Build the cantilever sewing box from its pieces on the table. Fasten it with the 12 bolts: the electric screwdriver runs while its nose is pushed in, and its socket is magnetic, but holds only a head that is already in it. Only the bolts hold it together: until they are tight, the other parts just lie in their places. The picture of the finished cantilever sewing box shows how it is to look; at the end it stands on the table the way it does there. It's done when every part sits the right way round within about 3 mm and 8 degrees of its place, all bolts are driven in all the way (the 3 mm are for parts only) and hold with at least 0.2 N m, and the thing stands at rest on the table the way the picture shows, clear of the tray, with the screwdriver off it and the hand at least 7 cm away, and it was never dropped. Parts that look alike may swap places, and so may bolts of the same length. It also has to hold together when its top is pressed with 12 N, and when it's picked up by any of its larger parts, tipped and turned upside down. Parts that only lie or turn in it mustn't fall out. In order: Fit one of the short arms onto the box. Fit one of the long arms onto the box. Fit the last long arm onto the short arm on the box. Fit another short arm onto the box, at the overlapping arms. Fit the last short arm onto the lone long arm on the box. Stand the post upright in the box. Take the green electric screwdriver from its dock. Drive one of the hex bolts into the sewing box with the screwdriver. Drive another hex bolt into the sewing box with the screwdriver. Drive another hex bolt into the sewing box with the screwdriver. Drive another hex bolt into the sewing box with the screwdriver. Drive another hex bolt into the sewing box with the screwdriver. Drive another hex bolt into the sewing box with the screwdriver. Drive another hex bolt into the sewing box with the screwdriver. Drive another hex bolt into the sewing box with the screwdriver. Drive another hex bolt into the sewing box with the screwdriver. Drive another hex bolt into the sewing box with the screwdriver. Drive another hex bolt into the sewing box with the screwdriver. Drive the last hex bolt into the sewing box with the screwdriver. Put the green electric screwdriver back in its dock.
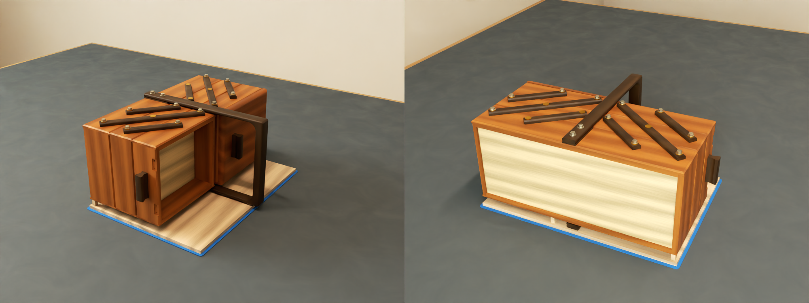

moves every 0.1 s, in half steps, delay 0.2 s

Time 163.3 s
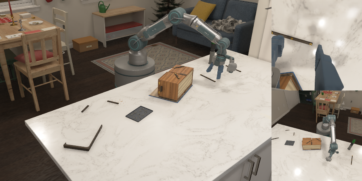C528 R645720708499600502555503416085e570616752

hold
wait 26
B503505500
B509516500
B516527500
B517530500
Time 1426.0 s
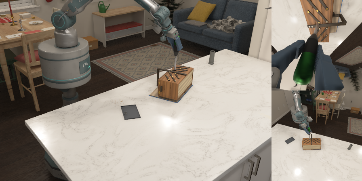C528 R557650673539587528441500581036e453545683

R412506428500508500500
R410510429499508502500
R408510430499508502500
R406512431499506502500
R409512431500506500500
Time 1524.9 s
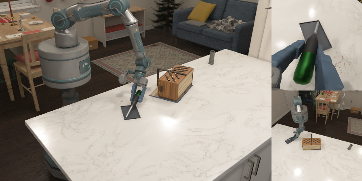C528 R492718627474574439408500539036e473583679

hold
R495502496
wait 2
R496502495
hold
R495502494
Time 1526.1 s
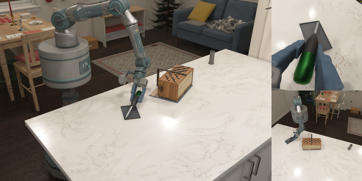C528 R492719626474574438408500539036e473584678

R494502495
hold
hold
hold
hold
hold
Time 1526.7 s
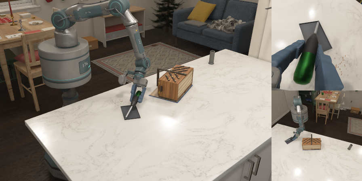C528 R492719626474574438408500539036e472583678

hold
hold
R495502496
hold
hold
hold
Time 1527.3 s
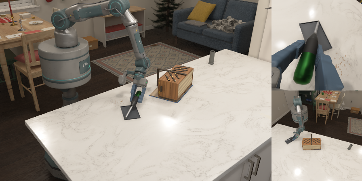C528 R492719626474574438408500539036e473584678

hold
hold
R497500498
R501490506
R504480515
R508476526
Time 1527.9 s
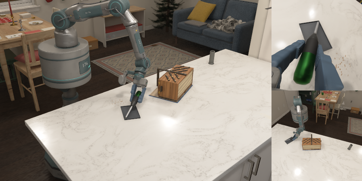C528 R492719626474574438408500539036e472583678

R512474534
R514480538
R514488532
R507494520
hold
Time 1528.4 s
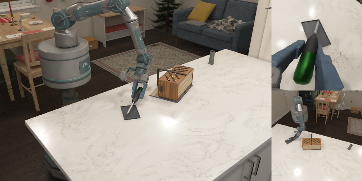C528 R495714633474575439408500539036e473579684

hold
hold
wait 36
R499494502
R504474505
R508448509503500500500
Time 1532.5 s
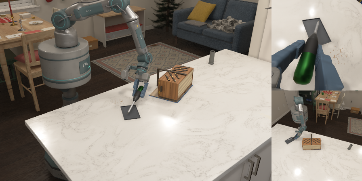C528 R495714634474575439408500539036e473579684

R521424515511500495500
R532412524519500491500
R543404526527500487500
R549402528533500485500
R551402525537500483500
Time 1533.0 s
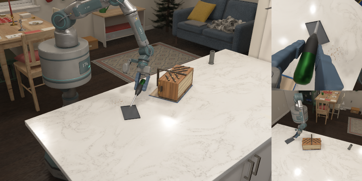C528 R500699638477581446408499539036e467563686

R552402523539498481500
R553402522541498481500
R555404520543500482500
R559406518544500480500
R561408518545500479500
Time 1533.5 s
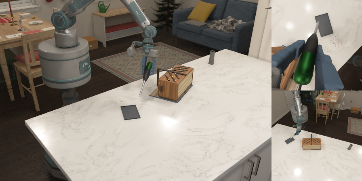C528 R513676644490597477407500538036e454546682

R560412517545500479500
R560418517547498480500
R559428511547498480500
R558436508547500480500
R557446507544500480500
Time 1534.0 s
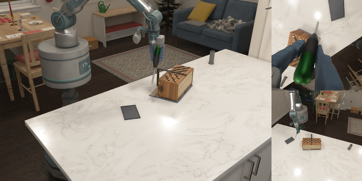C528 R528655649505599516407499537036e450546674

R556458511540500482500
R556478519531500485500
R551498525520500490500
R535520520510500493500
R516532512
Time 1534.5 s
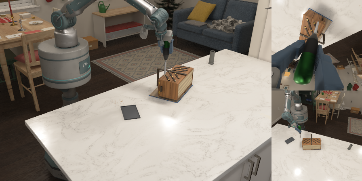C528 R543646652518586547407499536036e455557666

R502526504
hold
hold
hold
hold
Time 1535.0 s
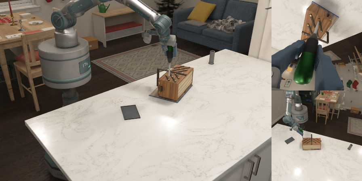C528 R546652654519585550407500536036e457561666

hold
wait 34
R497498500
R497502500
R497506500
R496506502
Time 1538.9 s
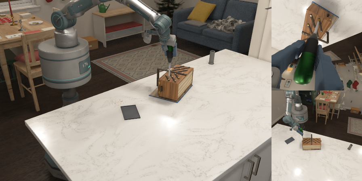C528 R546652654519585550407500536036e457561665

R494504501
R496504502
R497502500
R499504502
hold
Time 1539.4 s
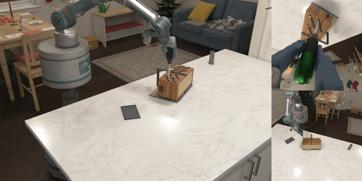C528 R546654654519585550407500536036e457562665

R496500502
R496496502
hold
hold
hold
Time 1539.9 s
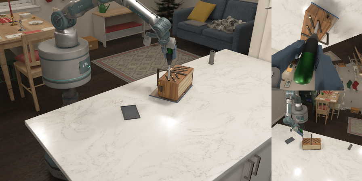C528 R546655654519585550407500536036e457562665

hold
R499500502
R499504502
R499508502
R496508502
R496510502
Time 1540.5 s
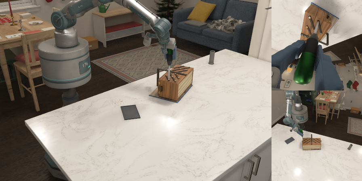C528 R546657654519585550407500536036e458563665

hold
R499506502
hold
R499506502
hold
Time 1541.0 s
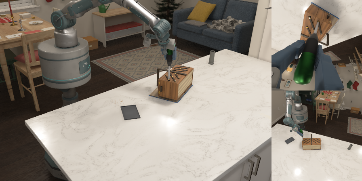C528 R546657654520584550407500536036e458563665

hold
R496506502
hold
hold
R499506502
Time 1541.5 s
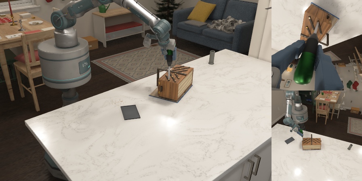C528 R546658654520584550407501536036e458563665

hold
hold
hold
hold
hold
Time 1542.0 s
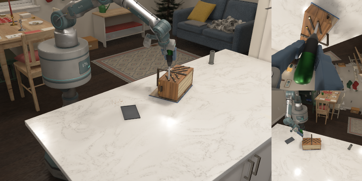C528 R546658654520584550407500536036e458564665

R496506502
hold
R498506503
hold
hold
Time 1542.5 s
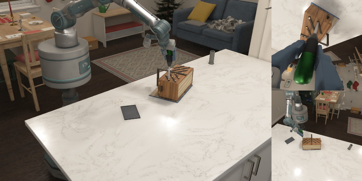C528 R546658654520584550407501536036e458564665

hold
R497506500
hold
hold
R498506503
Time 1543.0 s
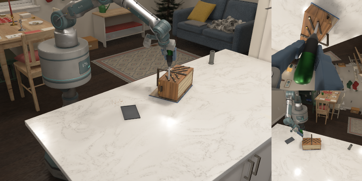C528 R546658653520584550407500536036e458564664

hold
hold
R497506500
hold
hold
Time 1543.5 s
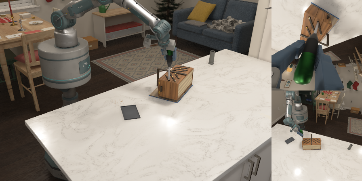C528 R546658654520584550407500536036e458564664

R498506503
hold
hold
hold
R497506500
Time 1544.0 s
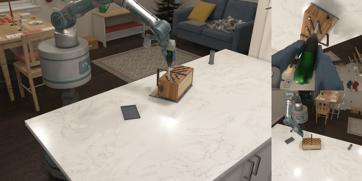C528 R546659654520584550407500536036e458564664

hold
hold
R498506503
hold
hold
